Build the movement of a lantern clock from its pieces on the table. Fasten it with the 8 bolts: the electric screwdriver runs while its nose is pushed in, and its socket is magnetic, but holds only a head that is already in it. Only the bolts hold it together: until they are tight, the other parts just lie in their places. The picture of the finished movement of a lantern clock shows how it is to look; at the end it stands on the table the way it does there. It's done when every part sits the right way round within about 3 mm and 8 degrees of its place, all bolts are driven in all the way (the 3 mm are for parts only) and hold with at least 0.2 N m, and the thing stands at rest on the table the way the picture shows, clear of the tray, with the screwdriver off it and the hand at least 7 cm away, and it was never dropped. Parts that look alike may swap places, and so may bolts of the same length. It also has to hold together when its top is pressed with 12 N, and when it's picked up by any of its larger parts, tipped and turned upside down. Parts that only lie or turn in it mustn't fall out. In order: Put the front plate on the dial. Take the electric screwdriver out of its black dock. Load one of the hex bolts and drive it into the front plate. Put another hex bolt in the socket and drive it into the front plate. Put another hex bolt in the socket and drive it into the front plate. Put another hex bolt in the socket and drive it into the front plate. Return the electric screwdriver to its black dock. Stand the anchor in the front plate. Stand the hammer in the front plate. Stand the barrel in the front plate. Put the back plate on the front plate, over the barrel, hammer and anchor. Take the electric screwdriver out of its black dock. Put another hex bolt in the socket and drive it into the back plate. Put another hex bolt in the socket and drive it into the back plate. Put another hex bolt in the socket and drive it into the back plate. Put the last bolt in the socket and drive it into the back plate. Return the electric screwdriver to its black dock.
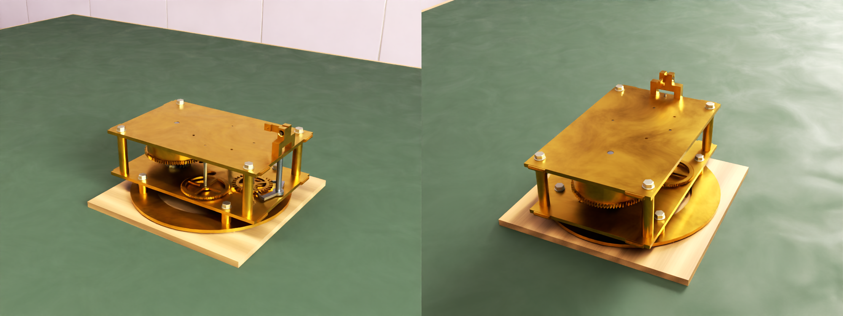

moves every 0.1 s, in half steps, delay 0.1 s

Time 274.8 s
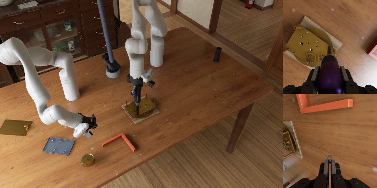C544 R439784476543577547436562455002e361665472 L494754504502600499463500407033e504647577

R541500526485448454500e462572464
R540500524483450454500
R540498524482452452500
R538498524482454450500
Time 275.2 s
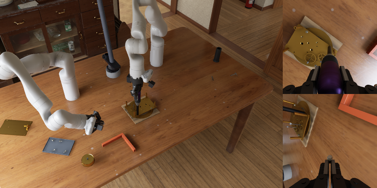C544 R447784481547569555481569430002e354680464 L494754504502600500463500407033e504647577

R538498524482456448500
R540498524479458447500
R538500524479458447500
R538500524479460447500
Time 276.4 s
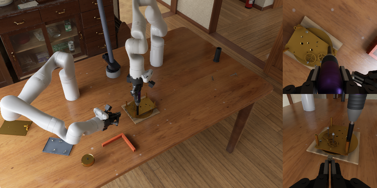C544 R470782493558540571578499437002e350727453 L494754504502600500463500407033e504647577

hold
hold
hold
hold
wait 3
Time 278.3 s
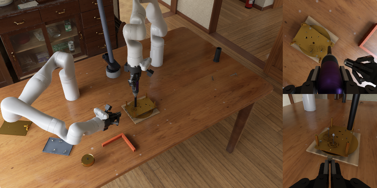C544 R470782493557540572578499438002e350728453 L488732502501600499463500407033e504645579

L410496468
L418496470
L438498477
L459500484
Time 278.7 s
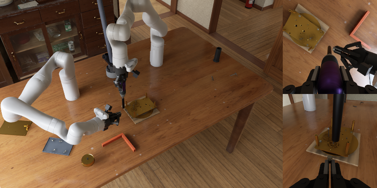C544 R470782493557540572578499438002e350728453 L472731496502600500463501407033e496655570

hold
L495500497
hold
hold
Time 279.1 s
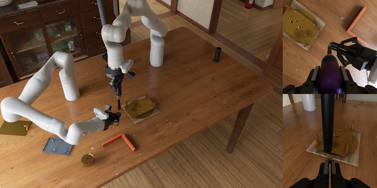C544 R470782493557540571578499438002e350728453 L469732495501600500463500407033e495657569

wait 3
L500496500
L502488500
L504478499
L504480499
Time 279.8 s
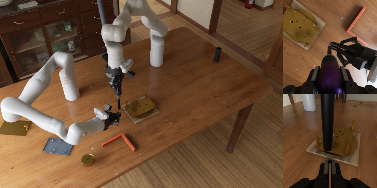C544 R470782493557540572578499438002e350728453 L470729495501600500463500407033e495657569

hold
hold
hold
hold
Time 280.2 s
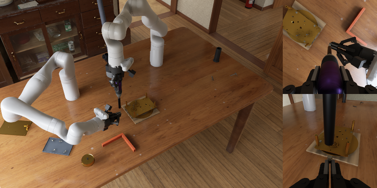C544 R470782493557540571578499438002e350728453 L470729495501600500463500407033e495657569

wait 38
L500510500
L500522498
L500530500
L500528500
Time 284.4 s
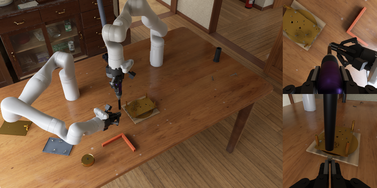C544 R470782493557540571578499438002e350728453 L470733495501600500463501407033e495657569

L500518500
L500508500
L500502500
L500502502
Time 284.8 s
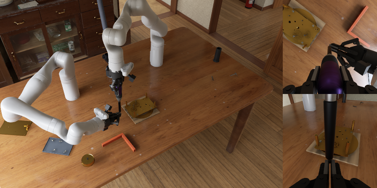C544 R470782493557540571578499438002e350728453 L470736495501600500463500407033e495657569

L500502500500510500500
L500504500500524500500
L500504500500544500500e517500491
L498502500500560500500e534500484
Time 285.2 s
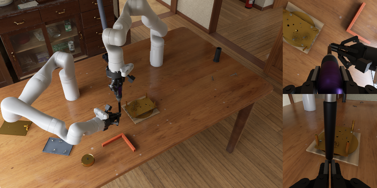C544 R470783493557540571578499438002e350728453 L470736495501600499447500415033e496656569

L498502500500570500500e543502479
L498502500500572500500e547504476
L500502500502570502500e551506476
L500500500502570502500e551510474
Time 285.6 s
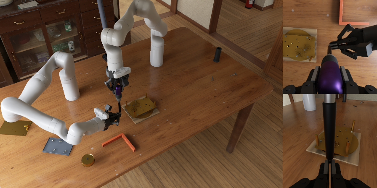C544 R470783493557540572579499438002e350727453 L470736495502600499412501453033e505657564

L500500500500570502500e549512474
R498500498 L498500500500568502500e542518473
L500498500502562502500e536520474
L500498500502538502500
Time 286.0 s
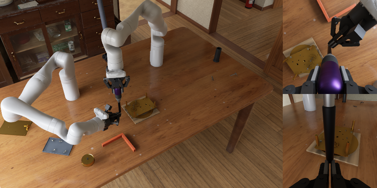C544 R470782493557540572578499438003e350727453 L470736495501600498400501501033e514660559

hold
L498498502500502500500
hold
hold
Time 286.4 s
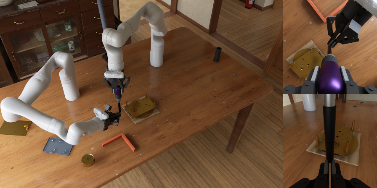C544 R470782493557540572578499438002e350728453 L470737495501600498400501507033e515660559

hold
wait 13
R500500500500500500505
hold
R500500500500500500504
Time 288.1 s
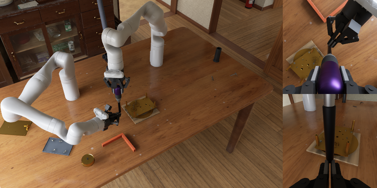C544 R470782493557540571578499438011e350728453 L470736495501600498400501507033e515660559

hold
hold
L502494498
L500492498
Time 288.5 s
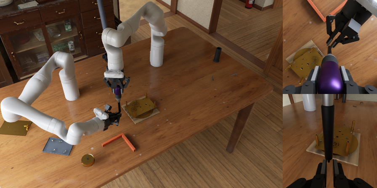C544 R470782493557540571578499438010e350728453 L470736495500600499400501507033e515661559

L500484500
L500480502
L502472500
L500470500
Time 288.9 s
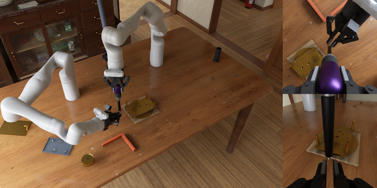C544 R470782493557540572578499438010e350728453 L470733495500600498400501507033e514660559

L498478500
L498486500
hold
hold
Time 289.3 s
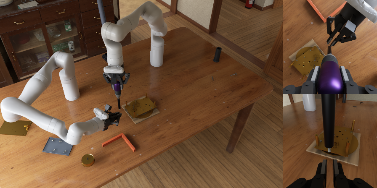C544 R470782493557540572578499438010e350728453 L470729495500600498400501507033e513661559

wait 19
L502498502
R492494489 L510498513
R482484478 L522498527
R479466473499502504500 L535498545
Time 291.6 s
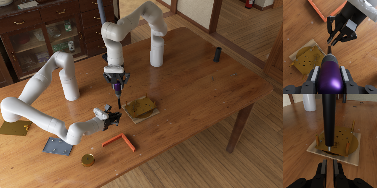C544 R469782492557540572578499438010e348727454 L472729497501600498400501507033e516657562

R481450481497502509500 L546498560e567442552
R479454481493506521500 L555498568
R473476480486514541500 L563496575500500500500
R469494481480520554500 L565498581500500502500
